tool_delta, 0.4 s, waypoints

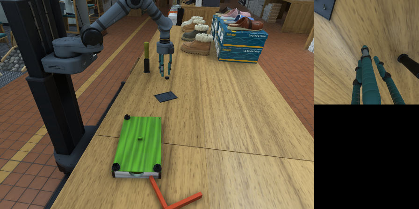R 57 556 1180, 2 100 -5, -99 1 -17, 50. Base. Camera 610, 1 57 82, 100 -2 0

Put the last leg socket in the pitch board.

R473483512501500501500
